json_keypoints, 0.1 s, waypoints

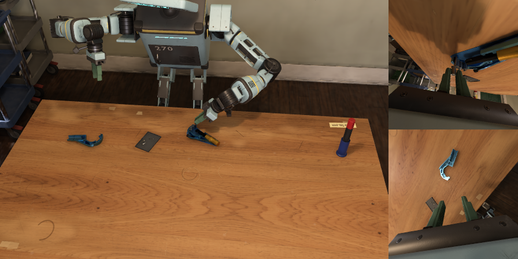R 466 -300 1032, 34 0 -94, -70 -67 -25, 40. L 490 170 818, 0 -70 -71, 100 -1 0, 13. Base. Camera 1944 378 2157, -72 -11 -69, -12 99 -3
{"right": {"points": [425.9, -299.9, 1145.1, 487.0, -279.9, 1039.5, 445.3, -319.8, 1024.6]}, "left": {"points": [490.3, 254.2, 903.7, 506.6, 170.1, 818.1, 473.5, 170.4, 817.9]}, "base": [0.0, 0.0, 0.000]}

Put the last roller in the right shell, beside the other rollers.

{"right": {"points": [425.5, -300.2, 1144.8, 486.7, -279.9, 1039.3, 444.9, -319.6, 1024.3]}, "left": {"points": [491.4, 253.4, 900.1, 501.4, 169.5, 814.3, 481.4, 169.7, 814.1]}, "base": [0.0, 0.1, 0.000]}
